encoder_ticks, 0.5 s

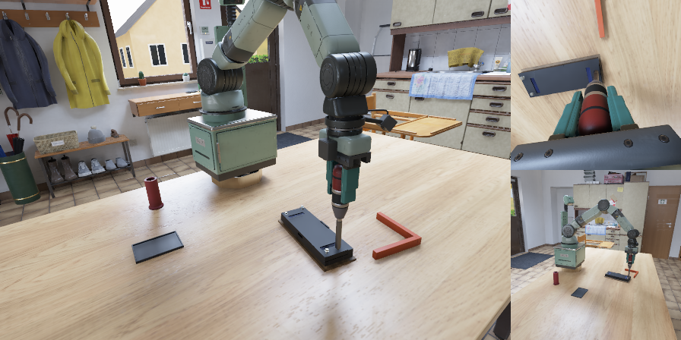R joints -10 50 -22 87 24 47 81, 552 -71 931, 1 1 -100, 98 -22 0, 35. Camera 888 -491 1195, -78 50 -37, 56 82 -6
1937,2618,1797,3037,2316,2587,2974,35

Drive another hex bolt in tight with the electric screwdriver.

1942,2629,1803,3040,2322,2574,2969,0
